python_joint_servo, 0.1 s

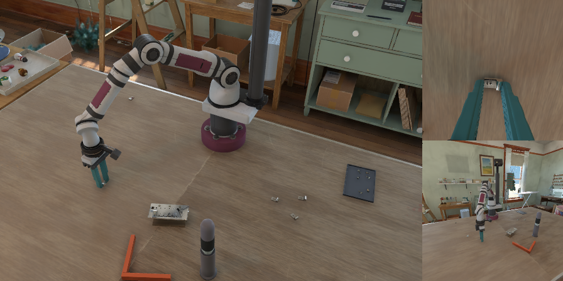R joints 32 53 83 -14 51 44, 400 -256 782, 1 -1 -100, 100 1 1, 23. Camera 989 457 1718, -66 -34 -67, -45 89 -1
arm.servo_j([0.566, 0.925, 1.454, -0.236, 0.882, 0.767])
arm.gripper.move(0.023)

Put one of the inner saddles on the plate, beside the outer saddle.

arm.servo_j([0.541, 0.834, 1.498, -0.245, 0.913, 0.669])
arm.gripper.move(0.015)
